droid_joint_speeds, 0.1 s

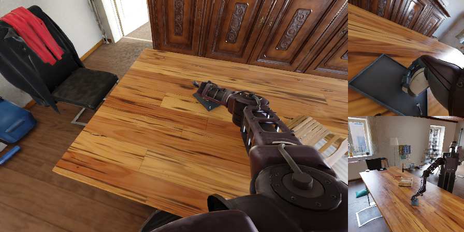R joints 55 41 -79 44 31 -59 115, 574 -460 -1, 21 -4 -98, 12 -99 7, 0, tips 15 33 88, 16 47 89, 5 36 57, -8 34 52, -17 33 47. Torso joints 678. Base. Head -24 53. Camera 119 -33 631, 55 -24 -80, -41 -91 0

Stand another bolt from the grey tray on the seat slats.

[0.00, -0.01, 0.00, -0.02, 0.00, 0.01, -0.01, 1.00, 0.000, 0.000, 0.000, 0.000, 0.000, 0.000, 0.000, 0.000, 0.000, 0.001, -0.001, -0.010, 0.000, 0.000, 0.000, 0.000, 0.000, 0.000, 0.00, 0.00, 0.00]
